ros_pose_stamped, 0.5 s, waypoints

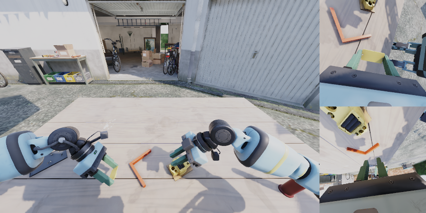R 442 -57 149, -5 70 -71, -100 -7 0, 23. L 400 181 125, -17 -60 -78, -94 -14 32, 60. Base. Camera 205 0 564, 83 0 -56, 0 -100 0
right_pose: {position: {x: 0.4421, y: -0.0570, z: 0.1487}, orientation: {x: -0.677, y: 0.631, z: 0.276, w: 0.259}}
right_gripper: {position: 0.0232}
left_pose: {position: {x: 0.4003, y: 0.1813, z: 0.1254}, orientation: {x: 0.746, y: -0.578, z: 0.123, w: 0.307}}
left_gripper: {position: 0.0600}
base: {forward: 0.0000, left: 0.0000, turn_left: 0.000}

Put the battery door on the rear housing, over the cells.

right_pose: {position: {x: 0.4235, y: -0.0222, z: 0.1758}, orientation: {x: -0.487, y: 0.614, z: 0.386, w: 0.486}}
right_gripper: {position: 0.0292}
left_pose: {position: {x: 0.4175, y: 0.1124, z: 0.1558}, orientation: {x: 0.761, y: -0.321, z: 0.075, w: 0.558}}
left_gripper: {position: 0.0541}
base: {forward: 0.0000, left: 0.0001, turn_left: 0.000}
